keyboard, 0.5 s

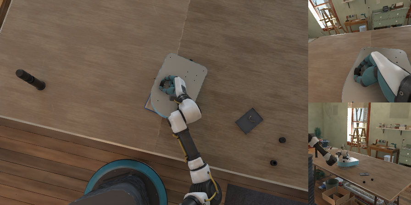R 44 1157 313, -68 68 26, 36 1 93, 12, tips 15 27 124, 15 64 126, 7 45 64, -10 42 57, -22 41 52. Base. Camera 1259, 0 98 19, 100 0 0

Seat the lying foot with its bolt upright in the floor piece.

> a1 r2 k1 l4 x12 thumb 0 9 -3 index 1 -10 -3 middle 0 0 -1 ring 0 1 -1 little 0 1 -1
